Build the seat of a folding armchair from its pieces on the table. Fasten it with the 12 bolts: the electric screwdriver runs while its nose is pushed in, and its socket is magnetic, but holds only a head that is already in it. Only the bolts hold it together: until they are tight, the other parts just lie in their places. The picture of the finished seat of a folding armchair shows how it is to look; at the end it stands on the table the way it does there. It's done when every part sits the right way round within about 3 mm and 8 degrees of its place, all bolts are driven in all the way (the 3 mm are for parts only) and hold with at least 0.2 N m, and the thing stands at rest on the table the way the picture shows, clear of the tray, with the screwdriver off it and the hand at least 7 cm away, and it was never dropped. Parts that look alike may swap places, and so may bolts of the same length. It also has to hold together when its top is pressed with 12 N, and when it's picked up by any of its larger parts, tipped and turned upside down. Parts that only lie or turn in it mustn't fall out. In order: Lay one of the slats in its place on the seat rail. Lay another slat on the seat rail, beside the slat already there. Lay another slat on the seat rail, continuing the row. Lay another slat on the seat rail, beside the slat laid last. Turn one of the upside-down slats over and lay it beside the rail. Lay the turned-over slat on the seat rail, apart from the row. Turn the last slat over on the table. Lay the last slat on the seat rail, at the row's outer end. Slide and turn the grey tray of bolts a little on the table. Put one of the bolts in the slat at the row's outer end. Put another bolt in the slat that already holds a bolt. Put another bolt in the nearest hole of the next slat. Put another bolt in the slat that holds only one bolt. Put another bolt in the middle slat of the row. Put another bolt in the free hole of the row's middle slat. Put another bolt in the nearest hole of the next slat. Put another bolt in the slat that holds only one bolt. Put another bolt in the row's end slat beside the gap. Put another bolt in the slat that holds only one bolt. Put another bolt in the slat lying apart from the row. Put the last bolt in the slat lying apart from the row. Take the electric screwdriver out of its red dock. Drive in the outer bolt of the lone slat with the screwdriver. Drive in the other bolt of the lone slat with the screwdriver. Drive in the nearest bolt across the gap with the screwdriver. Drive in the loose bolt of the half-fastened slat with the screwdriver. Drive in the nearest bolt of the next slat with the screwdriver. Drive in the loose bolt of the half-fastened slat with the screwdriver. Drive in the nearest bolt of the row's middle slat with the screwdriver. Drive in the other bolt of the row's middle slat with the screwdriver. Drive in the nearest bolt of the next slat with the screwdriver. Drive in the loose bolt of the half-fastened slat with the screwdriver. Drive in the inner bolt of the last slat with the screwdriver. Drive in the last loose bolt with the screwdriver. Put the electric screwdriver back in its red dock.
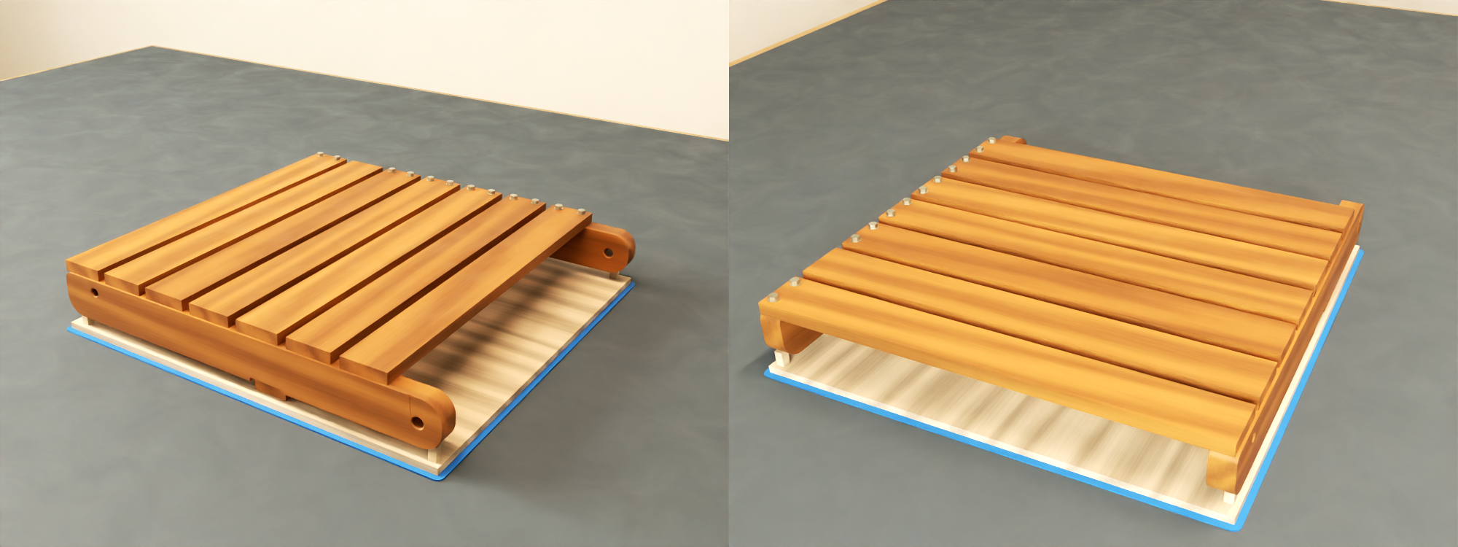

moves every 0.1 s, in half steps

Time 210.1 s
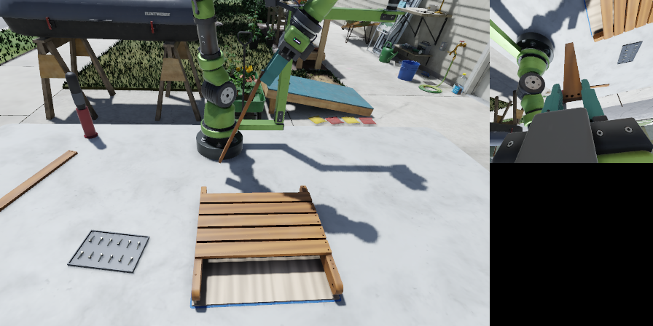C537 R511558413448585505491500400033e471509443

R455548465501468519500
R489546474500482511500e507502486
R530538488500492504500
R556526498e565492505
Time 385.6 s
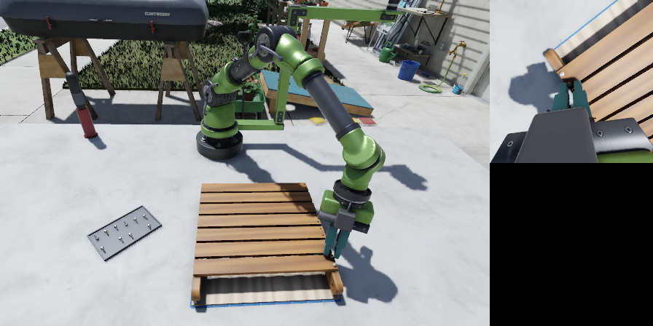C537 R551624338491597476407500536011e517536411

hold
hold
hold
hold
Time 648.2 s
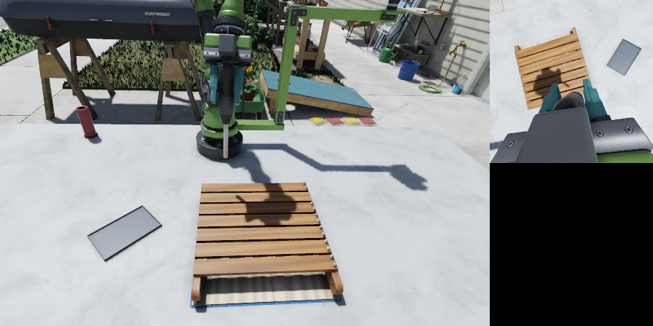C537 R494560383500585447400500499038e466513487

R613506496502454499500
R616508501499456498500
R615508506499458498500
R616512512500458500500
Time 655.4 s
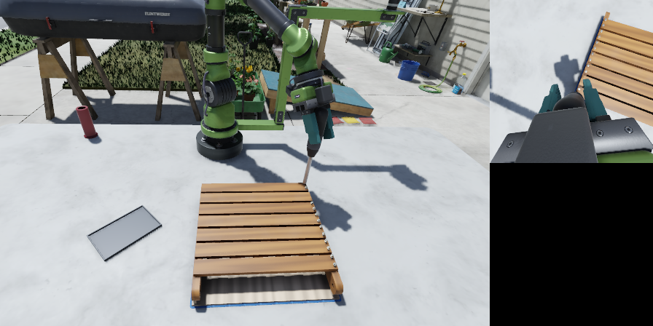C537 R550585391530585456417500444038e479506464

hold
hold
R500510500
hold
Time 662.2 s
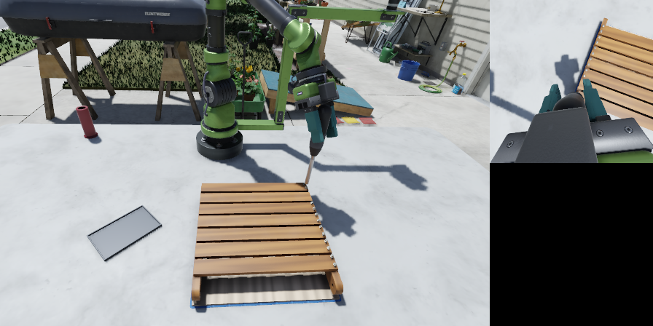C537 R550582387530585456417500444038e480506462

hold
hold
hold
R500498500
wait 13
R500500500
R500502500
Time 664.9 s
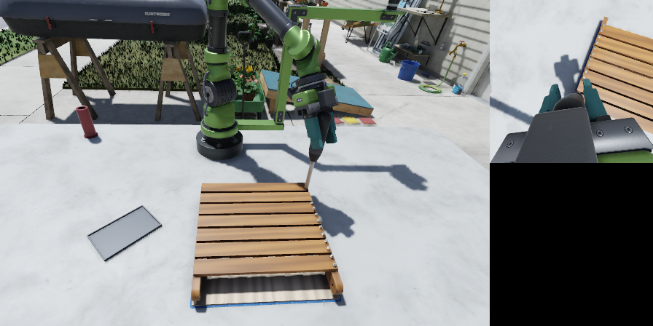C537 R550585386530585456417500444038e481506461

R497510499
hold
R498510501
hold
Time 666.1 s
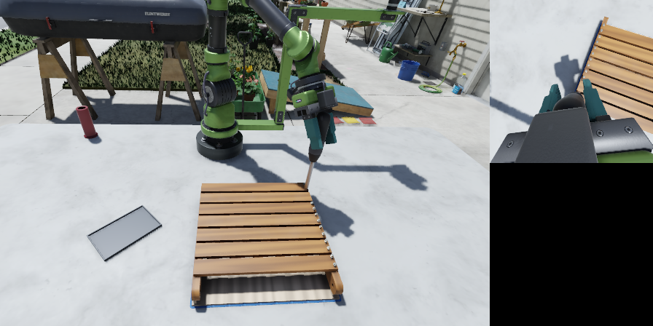C537 R550586386530584456417500444038e481506461

hold
hold
R498510501
hold
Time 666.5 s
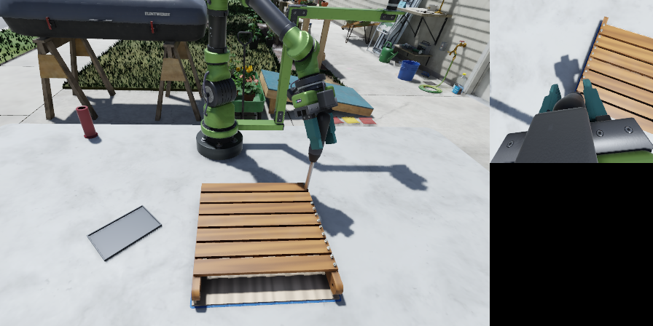C537 R550586386530584456417500444038e481506461

R500510500
R500510500
R498510501
hold
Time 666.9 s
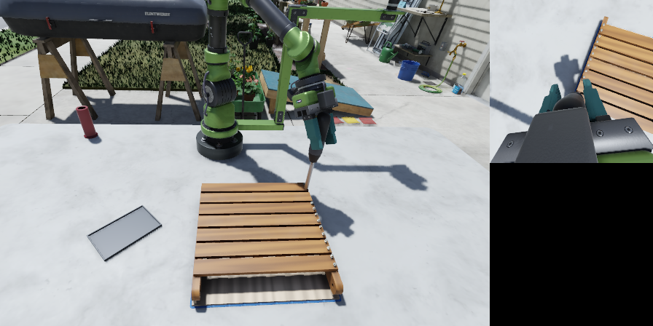C537 R550586386530585456417500444038e481506461

hold
R498510501
hold
R498510501
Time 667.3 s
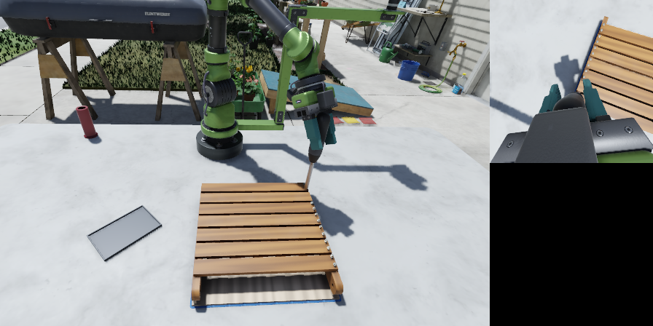C537 R550586386530584456417500444038e481506461

hold
R497512499
hold
hold
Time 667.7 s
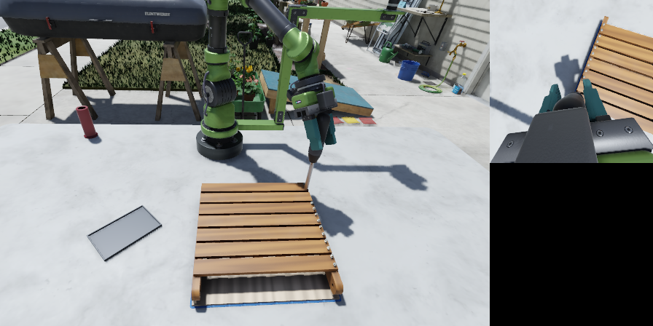C537 R550586386530585456417500444038e481506461

R498510501
hold
hold
hold
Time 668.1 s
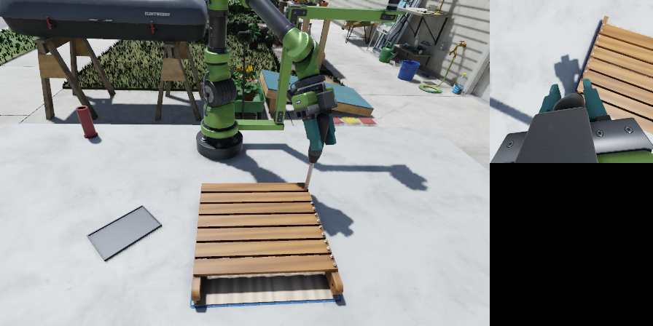C537 R550586386530584456417500444038e481506461

R498510501
hold
hold
R498512501
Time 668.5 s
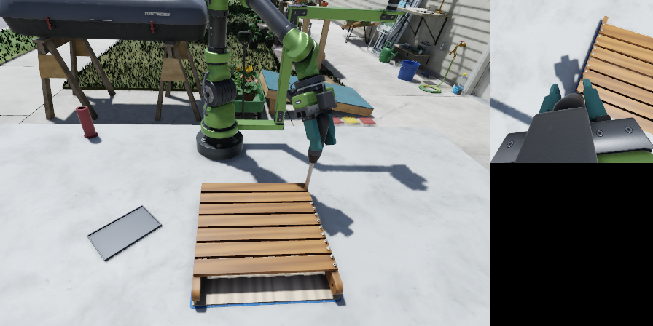C537 R550587386530584456417500444038e481506461

hold
hold
hold
hold
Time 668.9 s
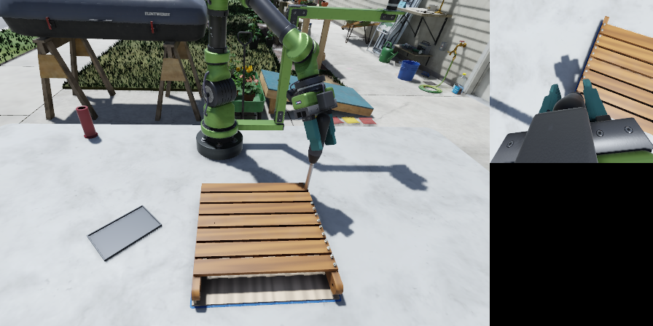C537 R550587386530584456418500443038e481506461

hold
hold
hold
hold
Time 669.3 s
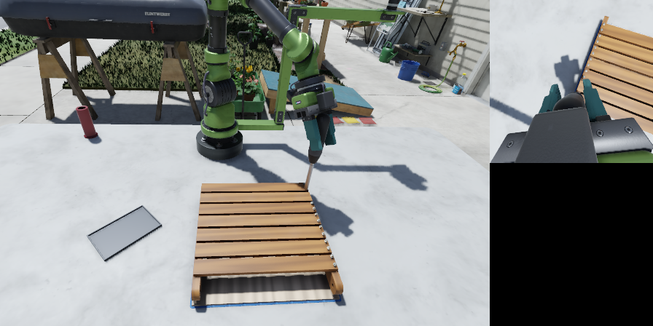C537 R550587386530584456417500444038e482506461

hold
hold
hold
hold
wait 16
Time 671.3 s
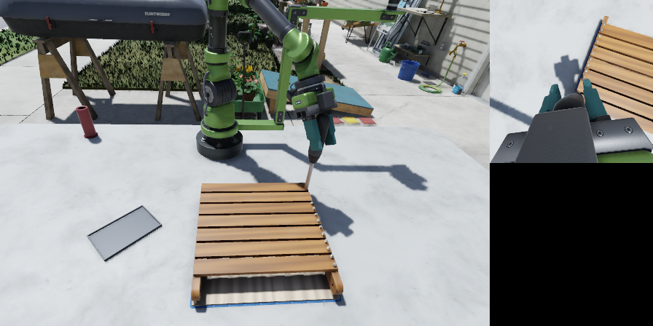C537 R550587386530584456417500444038e482506461

hold
hold
hold
hold
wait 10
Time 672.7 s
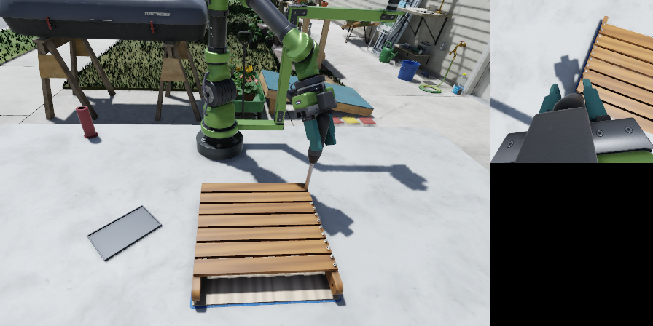C537 R550587386530584456417500444038e482506461

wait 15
R500506500
R500498500
R499486498
R498474494
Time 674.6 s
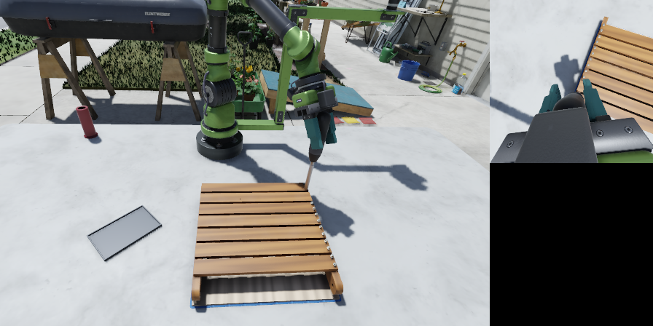C537 R550586386530585456417500444038e481506461

R498466479
R501474461
R504488446
R504498442
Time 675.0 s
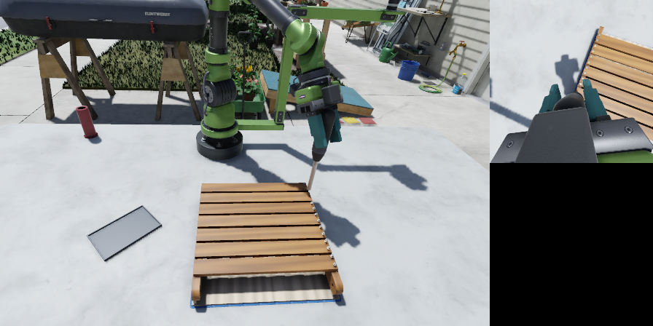C537 R550581379530585456417500444038e483506458

R503504451
R501510467
R502510484
hold
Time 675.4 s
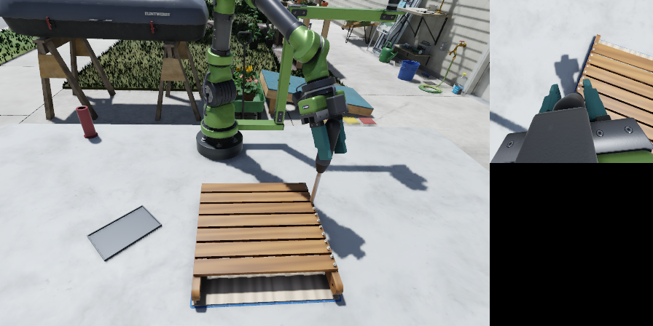C537 R551583371530585456417500444038e487507453

hold
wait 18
R501500502
hold
R500504500
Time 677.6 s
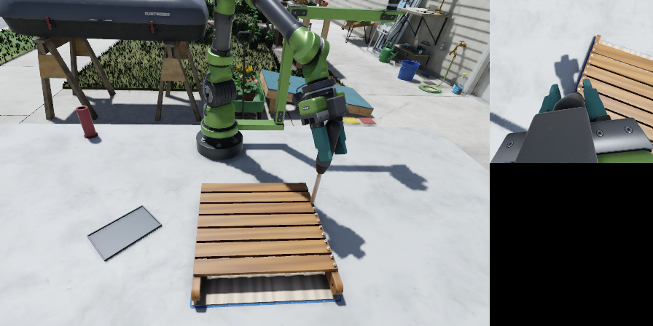C537 R551583371530584456417500444038e487507453

R500510500
R500514500
R500516500
R500518500
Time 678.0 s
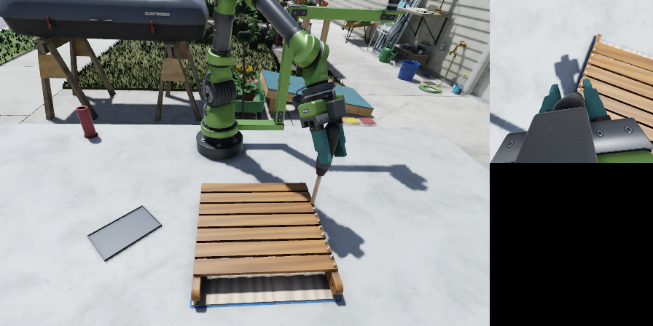C537 R551585371530585456417500444038e488507452

hold
hold
R500514500
hold
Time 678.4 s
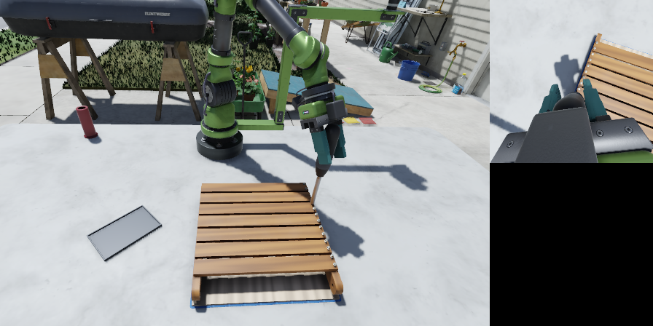C537 R551585371530585456417500444038e488507452

R498510501
hold
hold
hold
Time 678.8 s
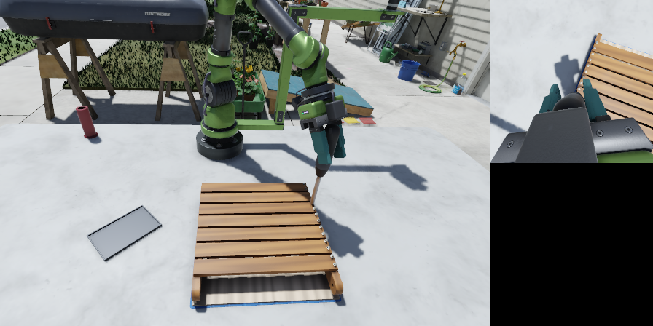C537 R551585371530584456417500444038e488507452

R500512500
hold
R498512501
hold
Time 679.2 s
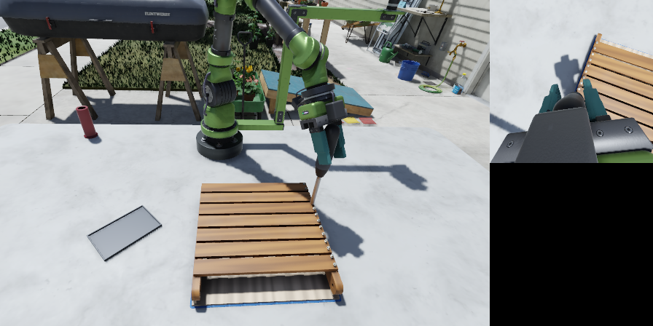C537 R551586371530584456417500444038e488507452

hold
hold
hold
hold
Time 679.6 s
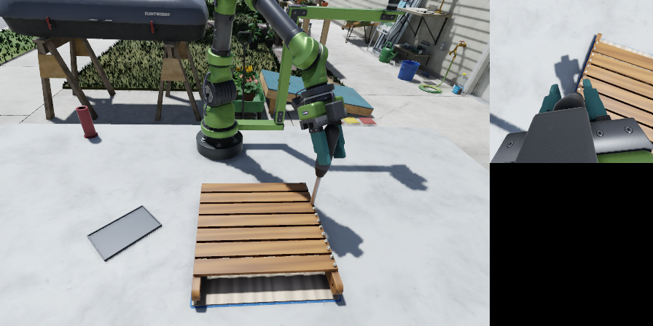C537 R551586371530584456417500444038e488507452

hold
hold
R498512501
hold
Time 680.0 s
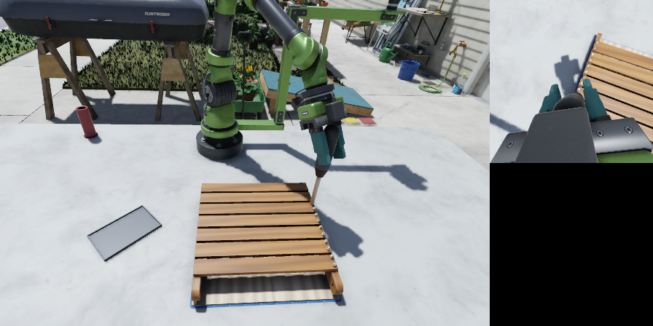C537 R551586371530584456417500444038e488507452

hold
hold
hold
hold
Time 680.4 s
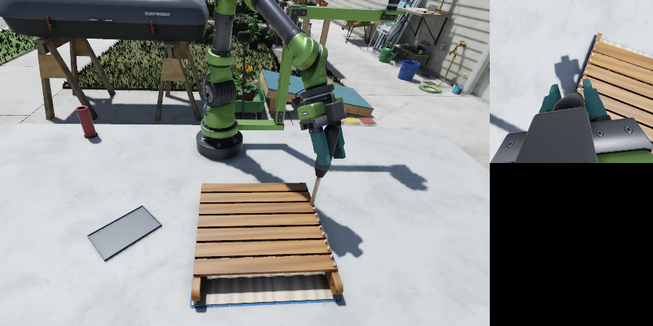C537 R551586371530584456417500444038e488507452

hold
hold
hold
hold
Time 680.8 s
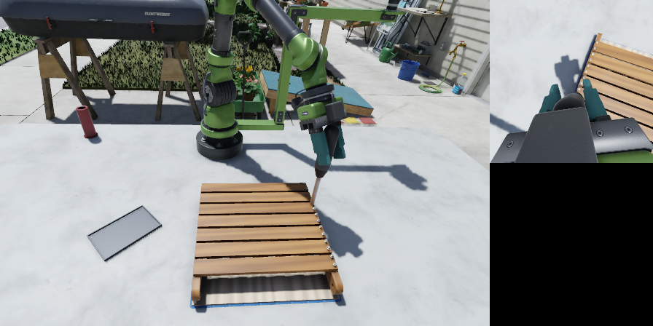C537 R551586371530584456417500444038e488507452

R499512498
hold
hold
hold
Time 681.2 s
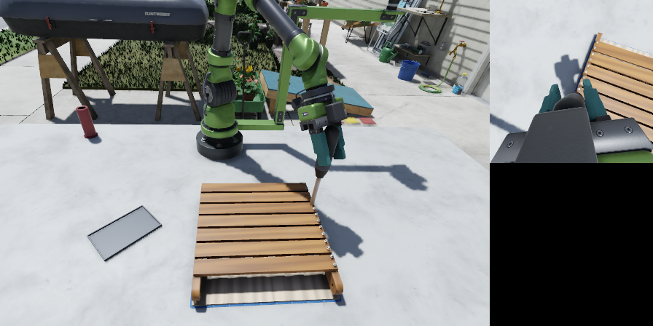C537 R551586371530585456417500444038e488507451

R498512501
hold
hold
hold
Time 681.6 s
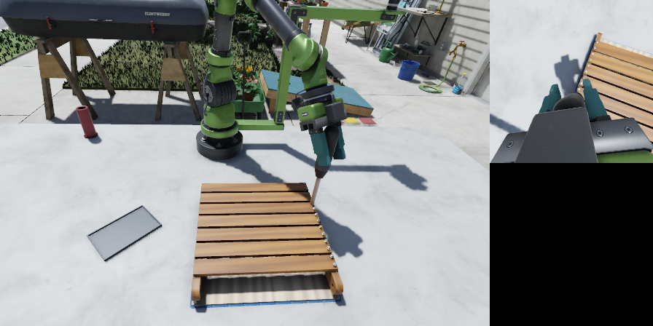C537 R551586371530584456417500444038e488507452

hold
hold
hold
hold
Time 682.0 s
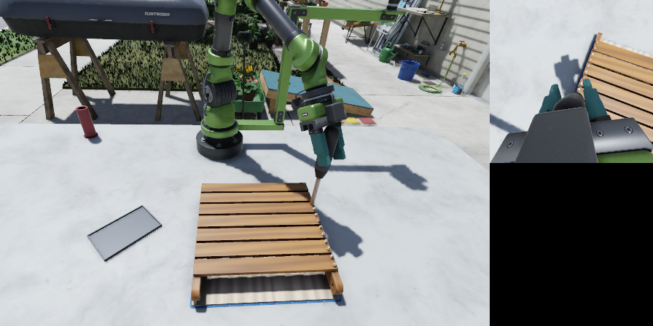C537 R551587371530585456417500444038e488507451

hold
R498510501
hold
hold
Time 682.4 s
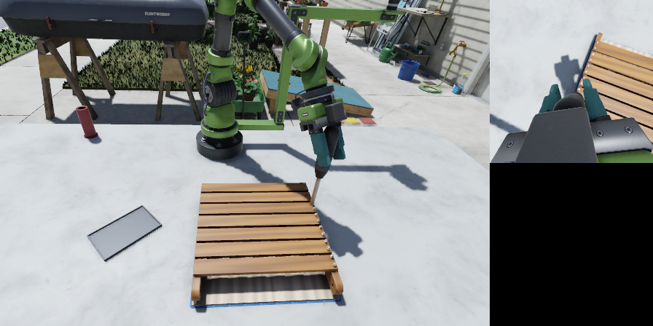C537 R551587371530584456418500443038e488507452

R498510501
hold
hold
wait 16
R498506501
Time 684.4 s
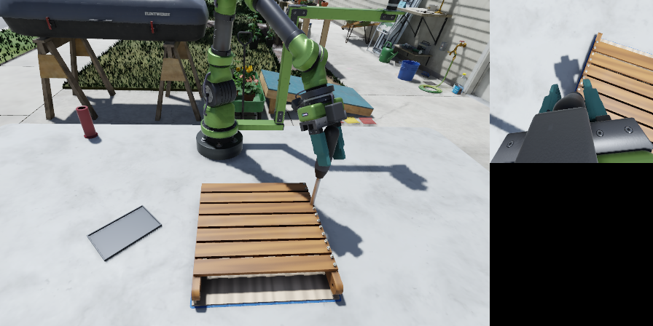C537 R551587371530584456417500444038e488507452

R498496501
R499484498
R501474491
R501470482
